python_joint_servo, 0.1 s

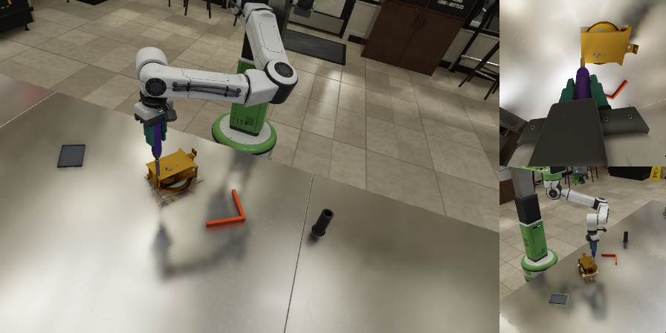R joints -38 73 85 96 -73 -97 56, 793 -94 240, 1 1 -100, -93 38 -1, 30. Torso joints 505. Base. Camera 1430 282 846, -73 -10 -68, -29 94 17
arm.servo_j([-0.671, 1.274, 1.490, 1.680, -1.266, -1.686, 0.981])
arm.gripper.move(0.030)
torso.move(0.505)
base.move(0.000, 0.000, 0.000)

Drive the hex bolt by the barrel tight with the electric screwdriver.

arm.servo_j([-0.673, 1.272, 1.491, 1.680, -1.266, -1.684, 0.982])
arm.gripper.move(0.000)
